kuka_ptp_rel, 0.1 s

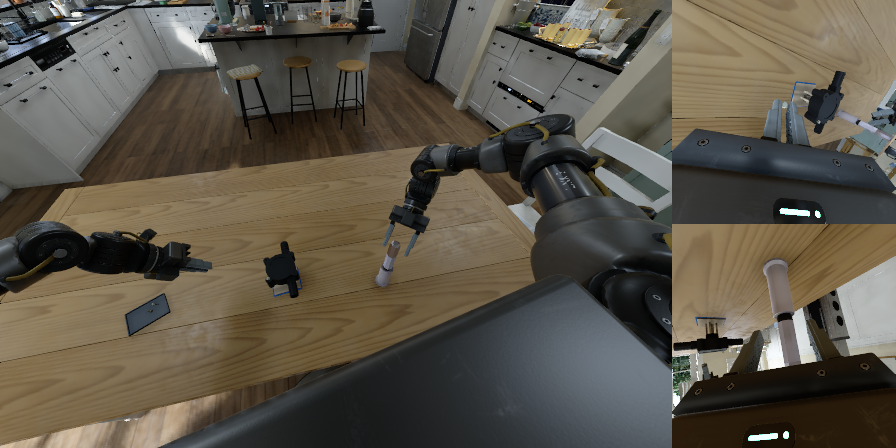R joints 85 47 -122 79 -61 53 -9, 412 -333 900, -49 59 -64, -77 -64 0, 60. L joints 72 49 -87 98 -52 5 -46, 533 218 919, 10 -55 -83, -6 -84 54, 8. Torso joints 802. Base. Camera 121 -26 1491, 59 -22 -78, -35 -94 0

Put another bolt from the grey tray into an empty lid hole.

R: PTP_REL {A1 -0.10, A2 -0.06, A3 -0.02, A4 -0.11, A5 0.07, A6 0.00, A7 -0.04}
L: PTP_REL {A1 1.49, A2 -3.27, A3 -1.65, A4 -0.97, A5 -0.25, A6 0.75, A7 -7.98}
L: GRIP(0.1)
SET_torso({t1 0.9})
